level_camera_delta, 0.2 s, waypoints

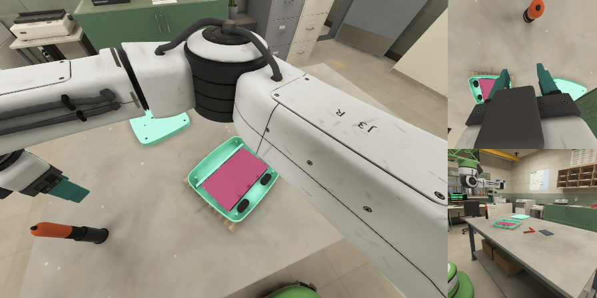R -333 317 113, 0 100 0, -90 0 43, 60. Base. Head -20 56. Camera 1360, 0 83 56, 100 0 0

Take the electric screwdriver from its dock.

R500500500500501500500 B477570500
